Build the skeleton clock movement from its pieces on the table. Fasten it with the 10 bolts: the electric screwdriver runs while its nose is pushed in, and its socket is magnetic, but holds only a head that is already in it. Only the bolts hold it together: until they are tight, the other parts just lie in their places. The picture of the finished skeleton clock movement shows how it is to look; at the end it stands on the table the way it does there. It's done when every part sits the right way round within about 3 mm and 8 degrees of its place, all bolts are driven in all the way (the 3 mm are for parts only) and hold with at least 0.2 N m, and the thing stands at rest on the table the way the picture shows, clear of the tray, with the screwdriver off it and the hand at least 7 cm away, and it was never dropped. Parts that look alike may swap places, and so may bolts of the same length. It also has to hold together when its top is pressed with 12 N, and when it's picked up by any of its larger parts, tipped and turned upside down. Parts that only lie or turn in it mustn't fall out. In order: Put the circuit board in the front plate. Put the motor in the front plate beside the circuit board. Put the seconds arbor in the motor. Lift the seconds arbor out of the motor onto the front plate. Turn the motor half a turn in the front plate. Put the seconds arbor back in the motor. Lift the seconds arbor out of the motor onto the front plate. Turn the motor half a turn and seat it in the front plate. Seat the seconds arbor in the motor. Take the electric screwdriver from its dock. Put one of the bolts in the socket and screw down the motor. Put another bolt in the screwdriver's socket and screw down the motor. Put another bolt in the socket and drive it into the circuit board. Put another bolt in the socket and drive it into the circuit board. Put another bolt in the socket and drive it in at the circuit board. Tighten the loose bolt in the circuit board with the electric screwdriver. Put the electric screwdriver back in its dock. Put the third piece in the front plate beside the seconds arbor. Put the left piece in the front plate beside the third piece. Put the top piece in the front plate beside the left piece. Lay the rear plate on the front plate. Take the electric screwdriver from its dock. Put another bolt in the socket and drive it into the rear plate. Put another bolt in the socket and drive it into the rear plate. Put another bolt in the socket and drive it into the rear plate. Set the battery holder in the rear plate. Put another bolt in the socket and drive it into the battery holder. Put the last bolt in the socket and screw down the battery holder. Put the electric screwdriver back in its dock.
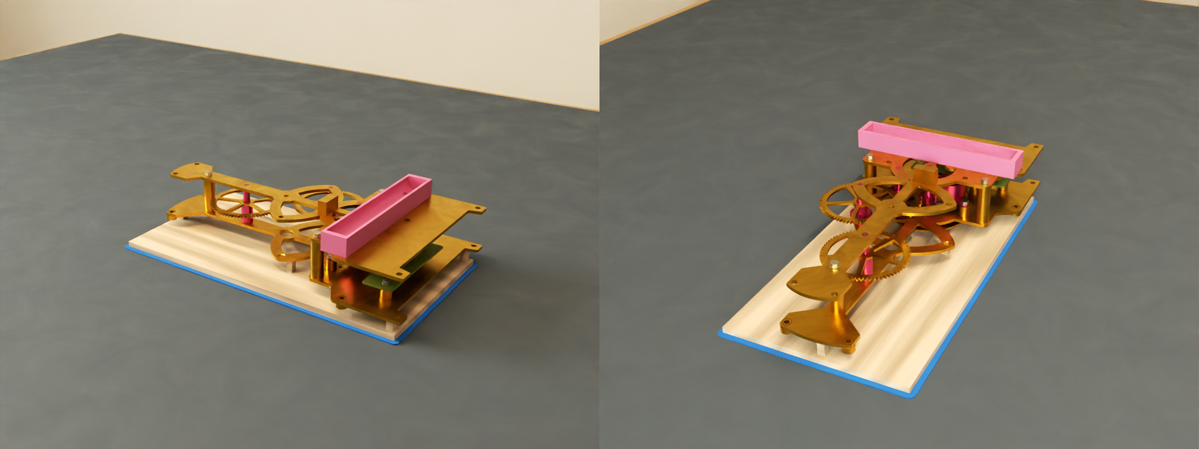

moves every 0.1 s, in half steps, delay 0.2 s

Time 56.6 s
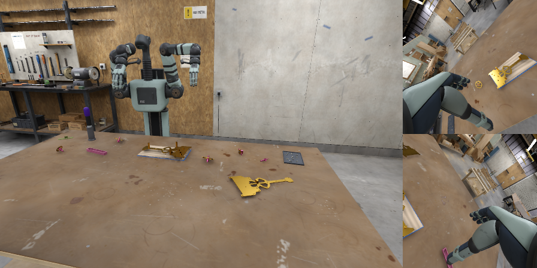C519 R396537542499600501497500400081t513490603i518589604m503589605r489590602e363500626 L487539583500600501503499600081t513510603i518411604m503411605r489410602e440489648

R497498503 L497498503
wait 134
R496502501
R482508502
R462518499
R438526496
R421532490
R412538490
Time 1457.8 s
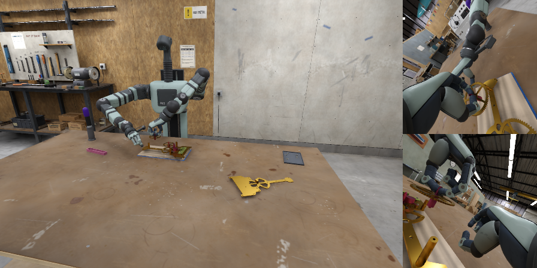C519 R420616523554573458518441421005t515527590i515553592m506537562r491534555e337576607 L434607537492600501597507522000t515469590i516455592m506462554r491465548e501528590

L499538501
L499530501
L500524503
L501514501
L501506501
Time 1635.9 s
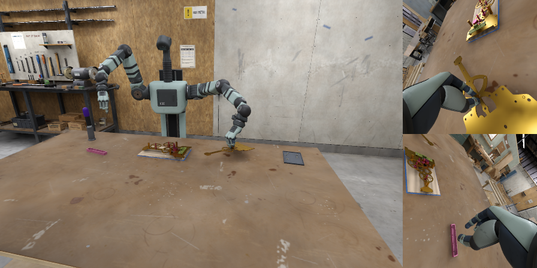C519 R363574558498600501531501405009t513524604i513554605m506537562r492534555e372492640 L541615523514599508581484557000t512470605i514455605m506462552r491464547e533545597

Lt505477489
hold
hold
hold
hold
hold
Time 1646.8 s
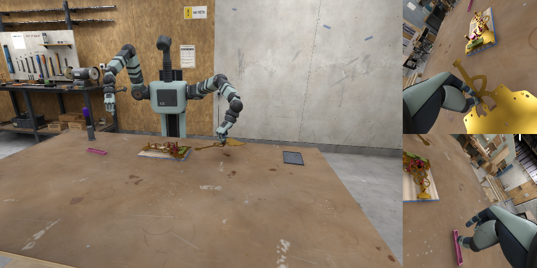C519 R377578554499600501520501402015t513520604i513559605m506537562r492534555e383492636 L524606524516598508589482543000t513469604i514454605m506462552r491464547e527534598

R551510491499512499500 L435470510503518500500
R551512491500512500500 L434474508501518499500
R546510489500512500500 L434478506501518499500
R545508488499512499500 L434480506503518500500
R546508489499512499500e527510487 L431482508503518500500
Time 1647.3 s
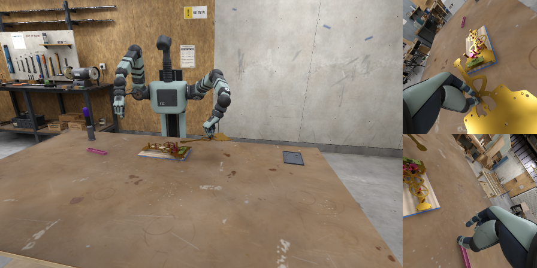C519 R390581551499600501510501401015t513520604i513559605m506537562r492534555e394493634 L509601526517598507594481529000t513469604i514454605m506462552r491464547e520528597

R546508489500510500500e517508486 L431484508503518500500t503476489
R545510488500510500500e512510481 L431484508503518500500
R546514486500512500500e511512477 L431486508501518499500
R545514488497512500500e509512476 L432490510501518499500
R544512489497512500500e509512476 L431492508503518500500
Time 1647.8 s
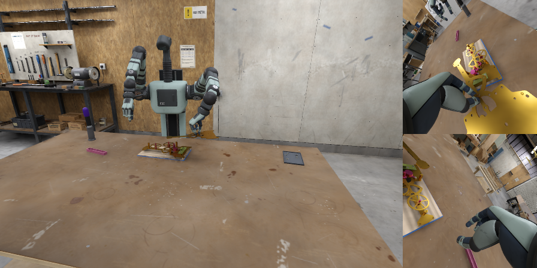C519 R402584546499600501499501400015t513520604i513559605m506537562r492534555e399496630 L491597528518598507597481512000t513469604i514454605m506462552r491464547e511526595

R546510489500512500500e511514474 L432496510503518500500
R548510491500512500500e514516474 L435500510501518499500
R548510491500512500500e514518474 L434502508501518499500
R547512492500512500500e515520470 L432506507503518500500
R547514492499512499500e516522469 L432512507503518500500
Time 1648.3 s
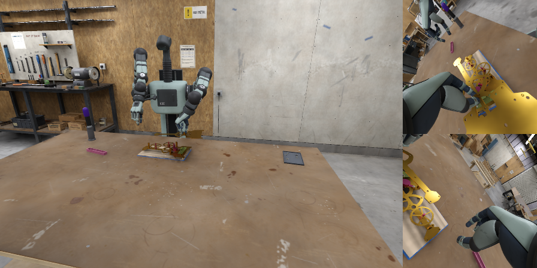C519 R417588542499600501486500401015t513520604i513559605m506537562r492534555e402499624 L471597530520598505598480493000t513469604i514454605m506462552r491464547e502527592

R544514492499510499500e516524469 L437514508501516499500t504476489
R537516494500508500500e511524469 L446512507501514499500
R525516497500506500500e505522469 L461510506501510499500
R511518500 L475514506500506500500
R503518500e495514479 L487516504500504500500
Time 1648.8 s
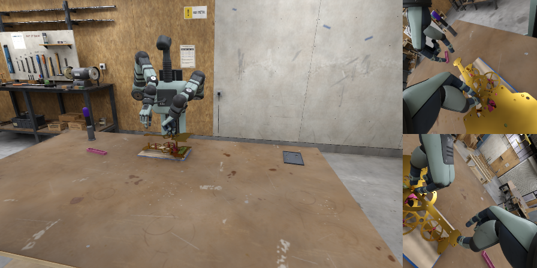C519 R427592540499600501477501403015t513520604i513559605m506537562r492534555e405504617 L456601531522598505596480479000t513469604i514454605m506462552r491464547e493532588

R499514501e491514478 L497518506
R499510501 L500512506
L500504506
hold
hold
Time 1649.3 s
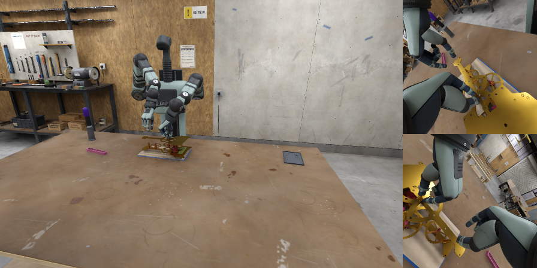C519 R428596539499600501477501403015t513520604i513559605m506537562r492534555e404506614 L455606532521598505595480477000t513469604i514454605m506462552r491464547e492534587

R499498501
L499496501
hold
hold
hold
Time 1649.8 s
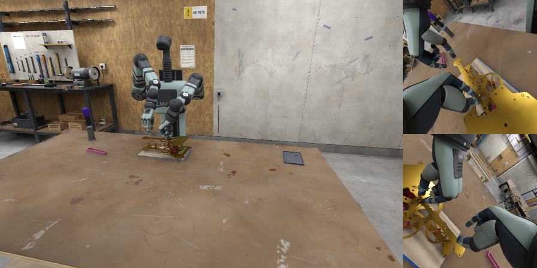C519 R428596539499600501477500403015t513520604i513559605m506537562r492534555e404506614 L455606531521598504595480477000t513469604i514454605m506462552r491464547e492534587

hold
hold
hold
hold
hold
hold
hold
hold
hold
hold
hold
hold
hold
hold
hold
hold
hold
hold
hold
hold
hold
hold
hold
hold
hold
Li504519491
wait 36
Lt505476488
hold
hold
Lt504476489
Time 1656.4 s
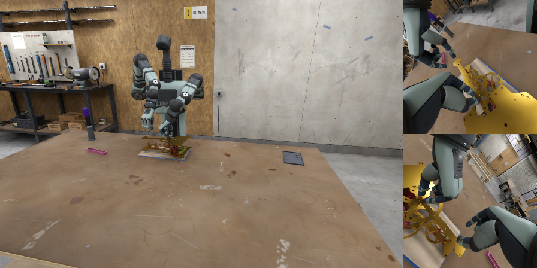C519 R428596539499600501477500403015t513520604i513559605m506537562r492534555e404506614 L455606532521598504595480477000t513469604i514454605m506462552r491464547e492534587

hold
Li504520491
hold
hold
hold
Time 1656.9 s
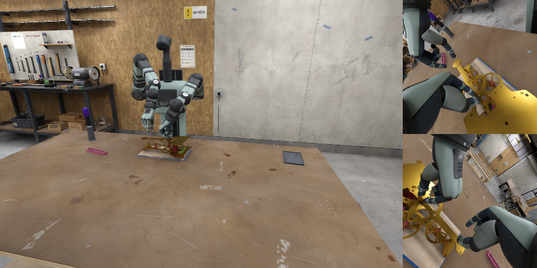C519 R428596539499600501477500403015t513520604i513559605m506537562r492534555e404506614 L455606532521598504595480477000t514468604i514454606m506462552r491464547e492534587

R499500501499500501500
R501508501499500504500e503512486 L501500504500498503500
R501518501500502508500 L503506503503498506500
R504530501502502510500e512530473 L506514503503496508500t503477489
R504538501502500510500e512536467 L506518503504496510500i504521490
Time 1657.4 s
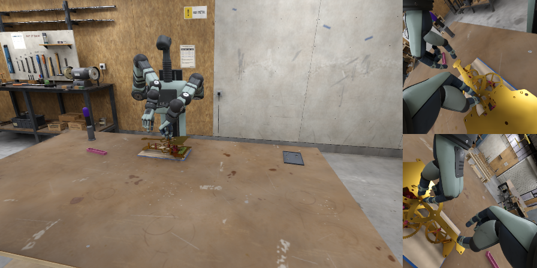C519 R428599539495600501477499403015t513520604i513559605m506537562r492534555e405508612 L455607532518598506596483478000t514468604i513454606m506462552r491464547e493535587

R501536501502500507500e506530470 L504512504504496510500
R497526503 L501508504503496508500
R497512503 L500502506501498504500
hold
Re496506493
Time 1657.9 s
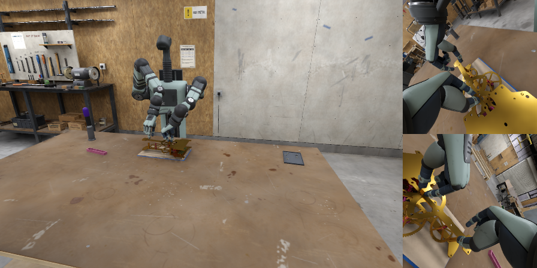C519 R428606539491600502477499403015t513520604i513559605m506537562r492534555e407514607 L456610532511599509598491481000t513468604i514454606m506462552r491464547e497539586

hold
hold
hold
hold
hold
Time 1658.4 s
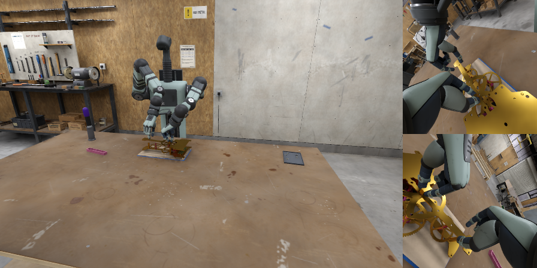C519 R428606539491600502477499403015t513520604i513559605m506537562r492534555e406514607 L456610532511599509598491481000t513468604i514454606m506462552r491464547e497539586

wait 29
R499502504
R499508504 L500496500
R499516504497500500500 L500498500500502500500
R499522501e495520482 L499500501
R499524501499500499500 L499500501500502500500
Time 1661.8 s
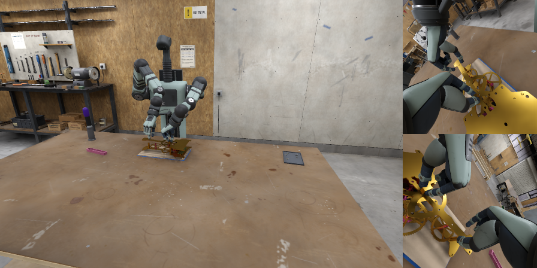C519 R428607539491600501477499403015t513520604i513559605m506537562r492534555e407515606 L456610532511599509598491481000t513468604i514454606m506462552r491464547e497540585

R499520501e491520478
R499514504
R499510504 L500496503499500501500
R499506504
L500496503500500500500
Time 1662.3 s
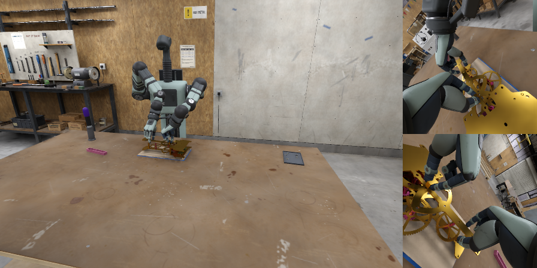C519 R428613539491600500477498403015t513520604i513559605m506537562r492534555e405518602 L456611531511599509597491479000t513468604i514454606m506462552r491464547e497540585

hold
hold
hold
hold
hold
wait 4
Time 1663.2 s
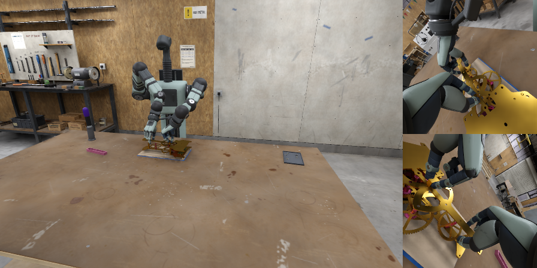C519 R428613539491600500477498403015t513520604i513559605m506537562r492534555e405519602 L456611531510599509598492479000t513468604i514454606m506462552r491464547e497541585

hold
hold
Lt503477490
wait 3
Lt503477489
hold
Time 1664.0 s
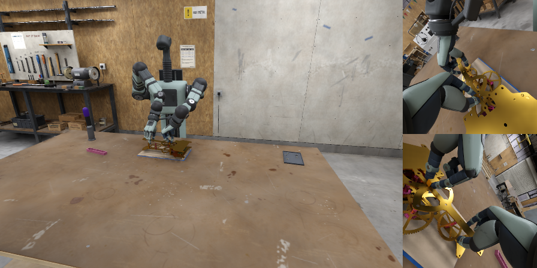C519 R428613539491600500477498403015t513520604i513559605m506537562r492534555e405518602 L456611531510599509598492479000t513468604i514454606m506462552r491464547e497541585

hold
hold
hold
hold
hold
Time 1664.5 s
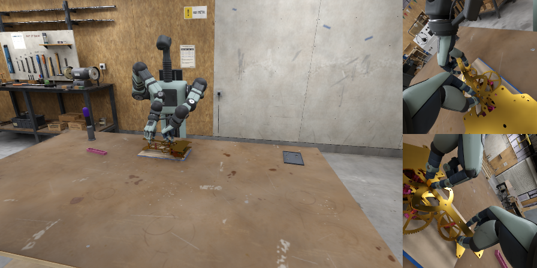C519 R428613539491600500477498403015t513520604i513559605m506537562r492534555e405519602 L456611531510599509598492479000t513468604i514454606m506462552r491464547e497541585

hold
hold
hold
hold
hold
Lt504477489
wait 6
Rt500501500i500499500
Rt500505500i500495500
hold
Rt500505500i500495500
Rt500502500
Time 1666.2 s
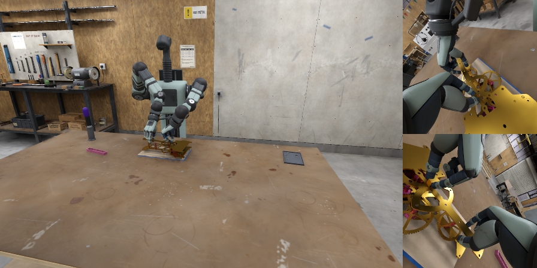C519 R428613539491600500477498403009t513524604i513554605m506537562r492534555e405519602 L456611531510599509598492479000t513468604i514454606m506462552r491464547e497541585

Ri500497499m500500499
Rt500501499i500497499r500500499
Rm500500498
Rt500501500i500499500r500500499
Rr500500499
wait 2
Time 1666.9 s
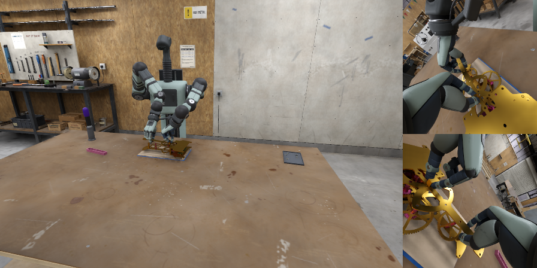C519 R428613539491600500477498403004t513527604i513550605m506537560r492534554e405519602 L456611531510599509598492479000t513468604i514454606m506462552r491464547e497541585

Rt500501500
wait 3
Ri500499500 Lt505477490
hold
Rt500499500i500502500m500500502r500500502 Lt504477489
Rt499500500
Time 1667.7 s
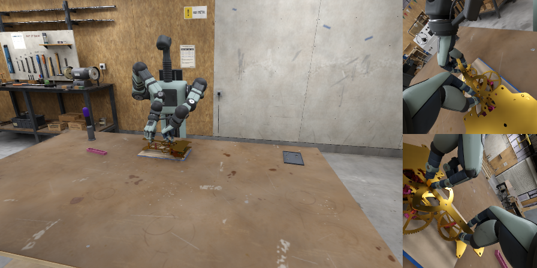C519 R428613539491600500477498403003t513528604i513549605m506537560r492534554e405519602 L456611531510599509598492479000t513468604i514454606m506462552r491464547e497541585

hold
Ri500500501
Ri500499500
Ri500499500
hold
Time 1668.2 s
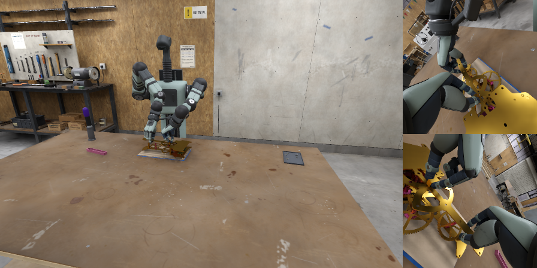C519 R428613539491600500477498403004t512527604i513551605m506537562r492534555e405519602 L456611531510599509598492479000t513468604i514454606m506462552r491464547e497541585

hold
hold
hold
hold
hold
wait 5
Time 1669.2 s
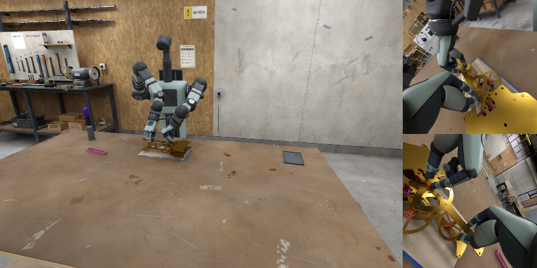C519 R428613539491600500477498403004t512527604i513551605m506537562r492534555e405519602 L456611531510599509598492479000t513468604i514454606m506462552r491464547e497541585

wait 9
L499498504
R500496503
L499498504
L499498504
hold
hold
hold
hold
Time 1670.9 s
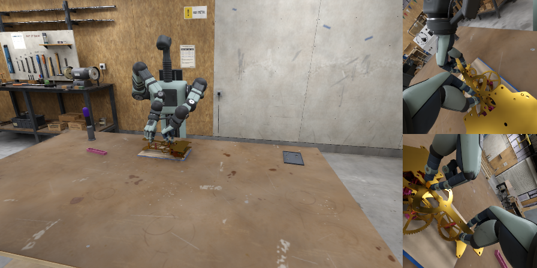C519 R429613539491600500477498403004t512527604i513551605m506537562r492534555e405518602 L456612531510599509598492479000t513469604i514454606m506462552r491464547e497541585

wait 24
Li504522489
hold
hold
Li504521490
hold
hold
hold
L499496504
R497498503
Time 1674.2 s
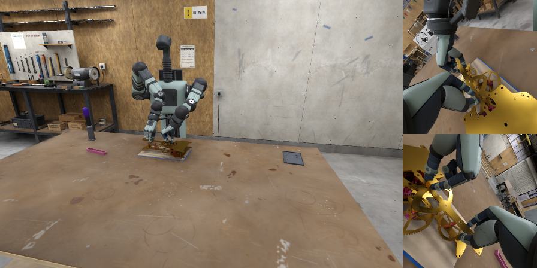C519 R429613539491600500477498403004t512527604i513551605m506537562r492534555e405518602 L456612531510599509598492479000t513469604i514454606m506462552r491464547e497541585

L497496506
R497498503 L497498506
hold
R497500503 L500500503
R499502501
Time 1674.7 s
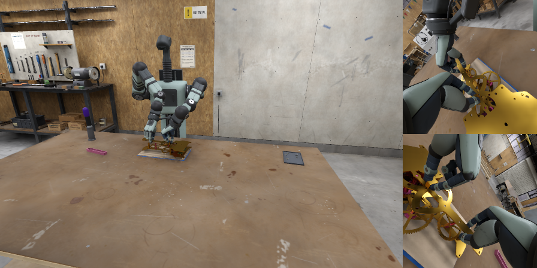C519 R428613539491600500477498403004t512527604i513551605m506537562r492534555e405518602 L456612532510599509598492479000t513469604i514454606m506462552r491464547e497540585

R499504501 L499502504
hold
hold
hold
Rt501500500
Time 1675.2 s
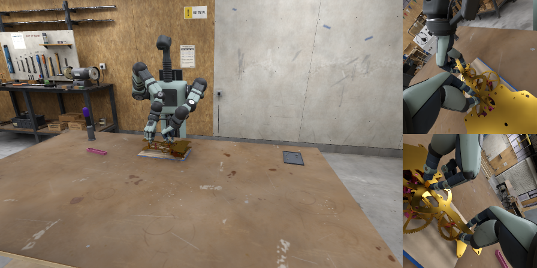C519 R428614539491600500477498403004t512527604i513551605m506537562r492534555e405519602 L456612532510599509598492479000t513469604i514454606m506462552r491464547e497540585

hold
hold
Rt500501500
hold
hold
hold
hold
Rt500501500
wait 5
Lt503477489
Ri500501501
Rt500502500i499501501
hold
hold
hold
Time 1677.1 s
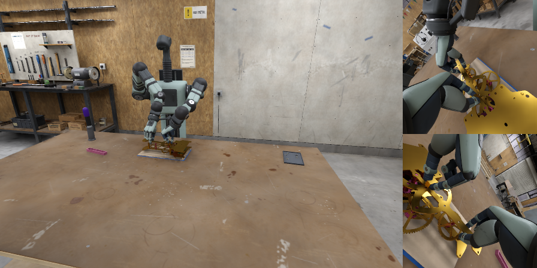C519 R428614539491600500477498403004t513528605i513552606m506537562r492534555e405519602 L456612532510599509598492479000t513469604i514454606m506462552r491464547e497541585

hold
hold
Rt500501499
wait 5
Rt499500500
hold
hold
hold
Rt501500500
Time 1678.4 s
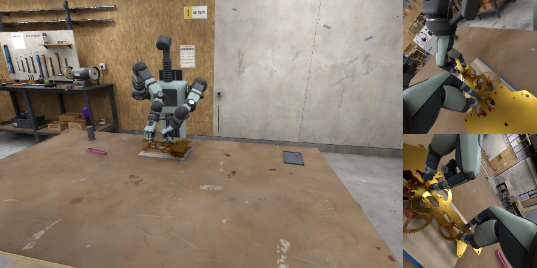C519 R428614539491600500477498403005t513527604i513552606m506537562r492534555e405519602 L456612532510599509598492479000t513469604i514454606m506462552r491464547e497541585

hold
hold
R500498503t500501500 L500500503
hold
L501500501
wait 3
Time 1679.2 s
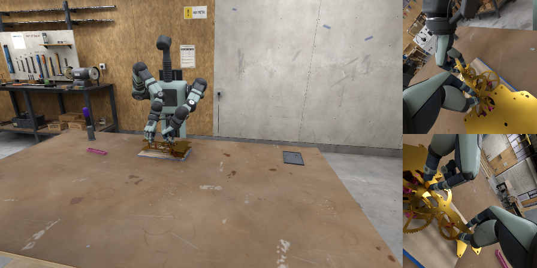C519 R428614539491600500477498403005t513527605i513552606m506537562r492534555e405519602 L456613532510599509598492479000t513468604i514454606m506462552r491464547e497541585

hold
Ri500500499
hold
Ri500499499
Ri500498499
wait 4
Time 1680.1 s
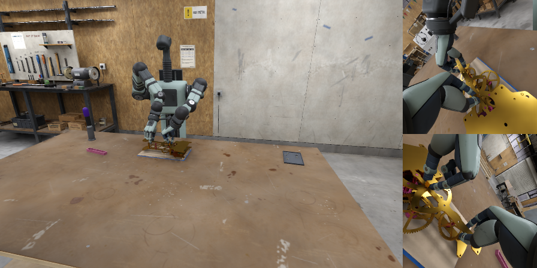C519 R428614539491600500477498403004t513527605i513551605m506537562r492534555e405519602 L456613532510599509598492479000t513468604i514454606m506462552r491464547e497541585

Ri500498500
Rt500502499
hold
hold
hold
hold
Rt500501500i500499500
hold
hold
hold
Rt500502500
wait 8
Ri501498499
hold
hold
Ri500499499
Rt500502499
hold
Ri499501500
R499498501t500503499r500500499
